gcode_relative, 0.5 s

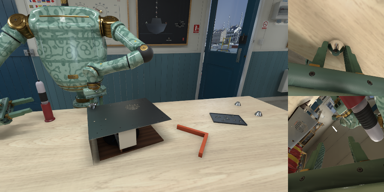R 394 -117 126, -20 97 15, -85 -25 47, 52. L 272 142 33, 0 0 -100, 46 -89 0, 35. Base. Camera 1002 308 364, -93 13 -35, 15 99 -1

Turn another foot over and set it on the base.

T1 G91 G1 X22.7 Y-2.1 Z29.2 A-0.2 B0.2 C-0.7 S52.4
T2 G91 G1 X18.8 Y-18.5 Z4.2 A-6.4 B-0.8 C1.0 S32.4
